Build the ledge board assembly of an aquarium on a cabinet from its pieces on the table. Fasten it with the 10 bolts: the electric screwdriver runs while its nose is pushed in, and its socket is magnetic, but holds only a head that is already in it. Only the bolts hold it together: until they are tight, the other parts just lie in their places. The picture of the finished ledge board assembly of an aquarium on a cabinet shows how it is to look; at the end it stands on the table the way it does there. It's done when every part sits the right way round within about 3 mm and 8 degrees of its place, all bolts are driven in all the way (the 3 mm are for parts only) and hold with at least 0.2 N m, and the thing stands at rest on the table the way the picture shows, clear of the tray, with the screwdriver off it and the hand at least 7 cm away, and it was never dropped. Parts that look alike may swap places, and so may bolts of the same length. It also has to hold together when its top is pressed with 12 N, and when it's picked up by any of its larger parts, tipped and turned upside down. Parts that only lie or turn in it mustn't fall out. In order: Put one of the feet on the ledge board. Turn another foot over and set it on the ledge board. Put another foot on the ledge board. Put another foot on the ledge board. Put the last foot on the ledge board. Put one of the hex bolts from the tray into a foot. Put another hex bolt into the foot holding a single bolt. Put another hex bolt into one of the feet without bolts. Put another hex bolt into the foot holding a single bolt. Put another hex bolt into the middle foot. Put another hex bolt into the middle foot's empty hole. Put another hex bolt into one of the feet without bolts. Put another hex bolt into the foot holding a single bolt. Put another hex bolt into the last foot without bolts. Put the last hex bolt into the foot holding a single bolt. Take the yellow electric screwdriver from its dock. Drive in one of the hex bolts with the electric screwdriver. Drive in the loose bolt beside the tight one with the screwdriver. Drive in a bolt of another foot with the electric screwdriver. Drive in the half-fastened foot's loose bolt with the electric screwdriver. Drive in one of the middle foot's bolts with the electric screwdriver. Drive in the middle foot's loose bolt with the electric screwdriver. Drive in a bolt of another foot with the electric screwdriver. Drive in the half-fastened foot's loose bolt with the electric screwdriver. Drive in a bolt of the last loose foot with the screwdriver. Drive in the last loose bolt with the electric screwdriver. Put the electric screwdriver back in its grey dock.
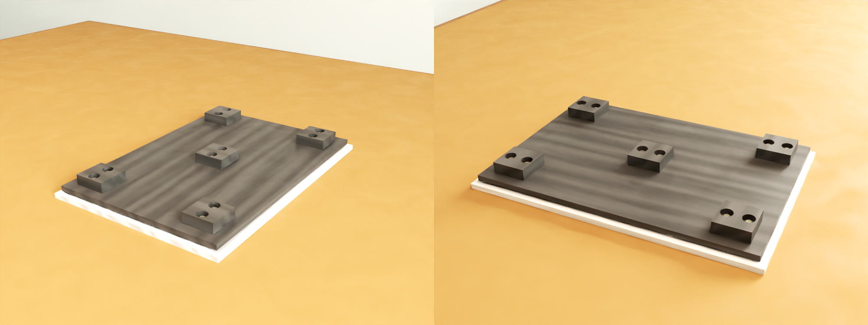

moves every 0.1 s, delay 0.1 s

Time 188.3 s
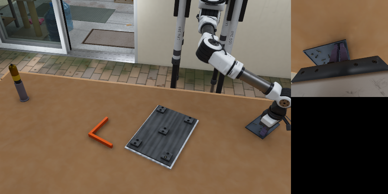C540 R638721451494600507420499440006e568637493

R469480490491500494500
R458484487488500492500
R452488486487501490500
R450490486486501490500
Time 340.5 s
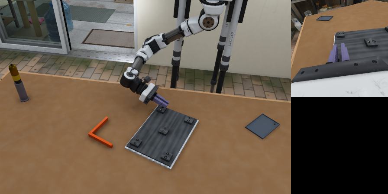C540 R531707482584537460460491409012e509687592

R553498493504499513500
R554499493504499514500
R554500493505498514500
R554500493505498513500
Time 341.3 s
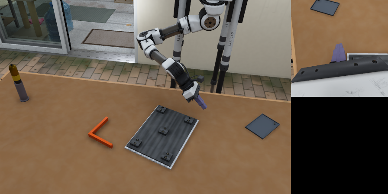C540 R579706476562573470469488406000e500667570

R552503492505498513500
R552503492505498513500
R552503493505498513500
R553503494505499513500e534482430
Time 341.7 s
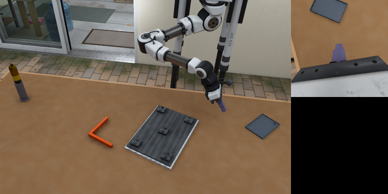C540 R599708474549584477474489404000e503660549

R553504493505499513500
R553505492505498513500
R552505492505497513500
R552505492505497513500
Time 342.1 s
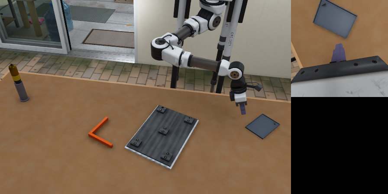C540 R621710471532594485478492403000e521652519

R552506492505498513500
R552507492506498512500
R551509493506498512500
R544512495505498511500
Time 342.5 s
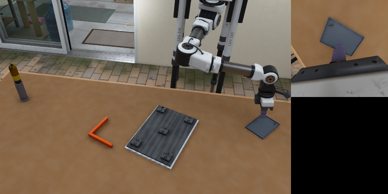C540 R644712468514599494483496402000e550647499

R535515496503498508500
R521515497502499505500
R509513498
R502509499
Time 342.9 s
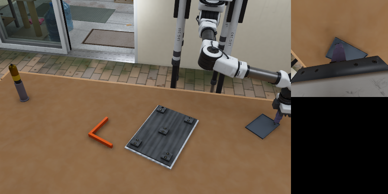C540 R659718466501600500485500401000e572647493

R501507500
R501505500
R500504500
R500502500
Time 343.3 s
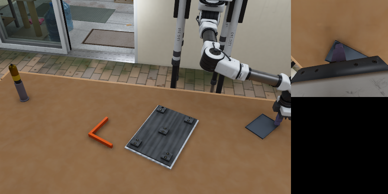C540 R659721466500600500485500401000e574649493

hold
hold
hold
hold
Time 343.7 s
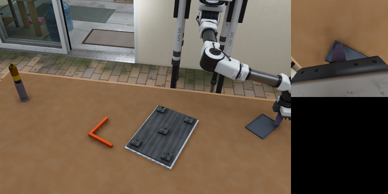C540 R659721466501600500485500401000e574649493

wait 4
R499501501
R498501501
R495501501
R493501502
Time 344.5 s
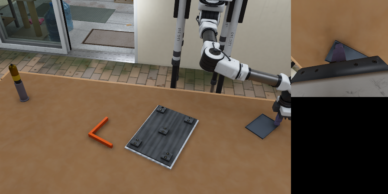C540 R659721466501600500485500401000e573649493

R492501502
R491501501
R491501501
R492501501
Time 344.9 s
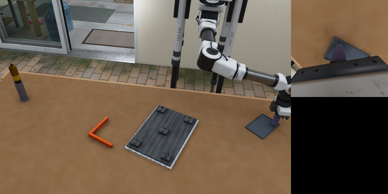C540 R656721467501600500485500401000e570648494

R494501501
R495501500500500500518
R497499500
R499497500
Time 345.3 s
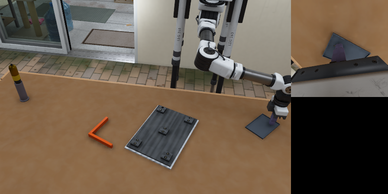C540 R653721467501600500485500401000e567648494

R500493500
R500490500e500498500
R500489500
R501490500
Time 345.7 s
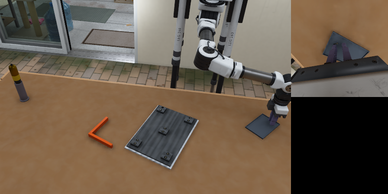C540 R653719467501600500485500401018e567647494

R500494500
hold
hold
hold
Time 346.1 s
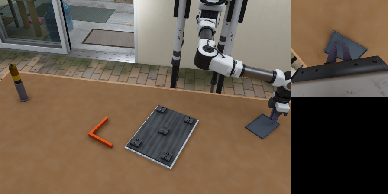C540 R653716467501600500485500401018e567646494

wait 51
R500497500500501500500
R500493500500504500500
R501495500501513500500
R501500500502523500500
R501504500502532501500
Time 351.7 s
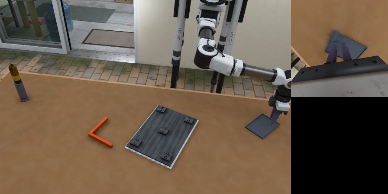C540 R653714467501600500472501404018e567646494

R502504500503539501493
R502504500503541501500
R502505499503542501500
R501506499503542502500
